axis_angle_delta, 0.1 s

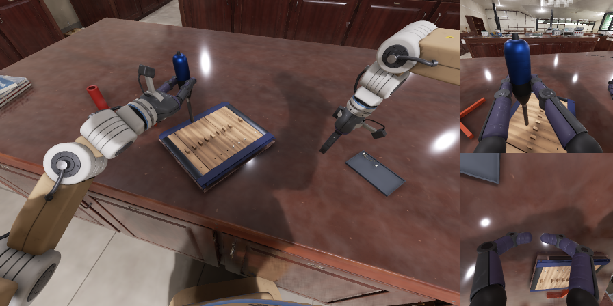R 468 -356 77, 2 18 -98, -62 77 13, 12, tips 0 -14 130, 0 14 131. L 574 19 265, 78 -62 -9, -61 -79 5, 26, tips 0 -5 151, 0 -47 156. Base. Head -8 50. Camera 104 -12 546, 63 -9 -77, -14 -99 0

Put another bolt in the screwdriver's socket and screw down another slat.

right position: -0.6 -5.2 -0.8; rotation: -0.43 -0.11 0.90 8.4; gripper: 1.2; index: 0.0 0.0 0.0
left position: 0.0 0.0 0.1; rotation: 0.27 -0.96 -0.01 0.2; gripper: 1.1; thumb: 0.0 -5.6 -5.0; index: 0.0 7.8 -2.0
base: 0.0 0.0 0.0
